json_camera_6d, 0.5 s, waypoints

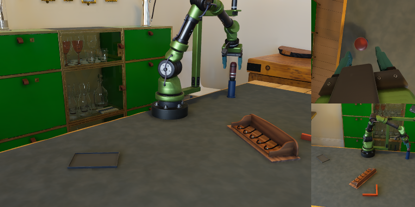R 407 -199 1577, 16 79 59, 90 13 -42, 68. Camera 443, 0 -96 -29
{"arm": {"position": [0.407, -0.199, 1.577], "rotation": [0.404, -0.601, 0.689, 0.900, 0.126, -0.418], "gripper": 0.068}}

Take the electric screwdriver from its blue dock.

{"arm": {"position": [0.418, -0.181, 1.608], "rotation": [0.404, -0.602, 0.689, 0.899, 0.121, -0.421], "gripper": 0.068}}
